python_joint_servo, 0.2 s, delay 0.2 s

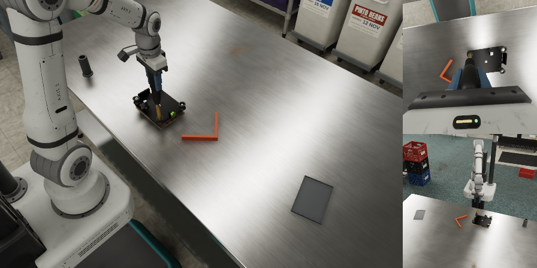R joints -16 9 123 0 49 22, 446 107 217, 0 0 -100, 11 99 0, 34. Torso joints 460. Base. Camera -43 -594 923, 47 46 -75, 70 -72 -1
arm.servo_j([-0.274, 0.161, 2.141, -0.008, 0.847, 0.386])
arm.gripper.move(0.034)
torso.move(0.460)
base.move(0.000, 0.000, 0.000)

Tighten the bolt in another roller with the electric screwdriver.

arm.servo_j([-0.267, 0.159, 2.156, -0.001, 0.826, 0.374])
arm.gripper.move(0.000)
